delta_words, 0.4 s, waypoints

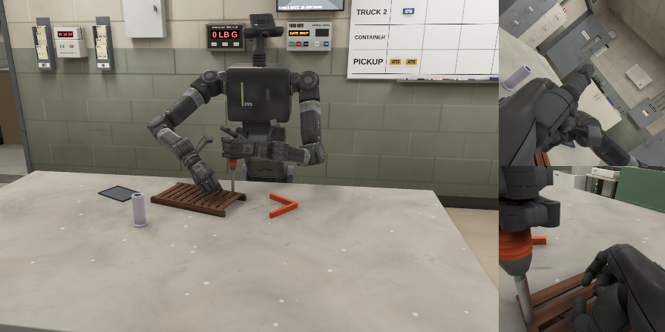R -107 568 1446, 57 82 -5, 22 -21 -95, 6, tips 17 32 107, 18 63 108, 7 43 74, -10 41 66, -21 39 60. L -112 396 1537, -82 -9 57, 56 12 82, 0, tips 67 -94 80, 22 -38 69, 5 -32 58, -11 -30 58, -28 -40 71. Base. Camera 618, 0 31 95, 100 1 0

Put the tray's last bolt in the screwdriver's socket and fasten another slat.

R right 0 close 1t500501500i500500500m500500499r500500500l500501499 L down 4 near 1 tipaway 0t497499500i500498495m500496497r500498496l500499498 B500500500
